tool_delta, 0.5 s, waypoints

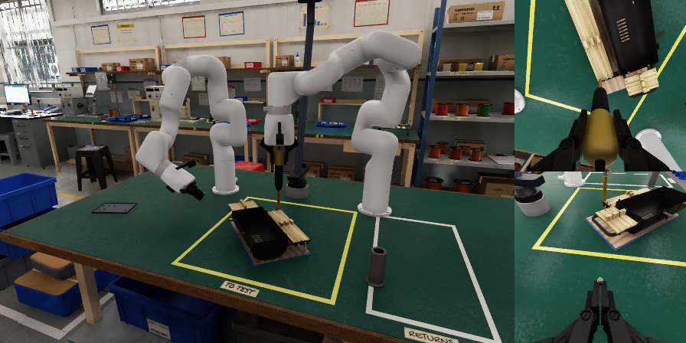R -243 451 1147, 80 57 -20, -25 0 -97, 2. L 70 284 1053, 0 100 -1, -100 0 4, 35. Camera 530, -1 30 95, 100 2 0

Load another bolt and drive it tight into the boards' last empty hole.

R545487556517519491498 L506501482500500500465
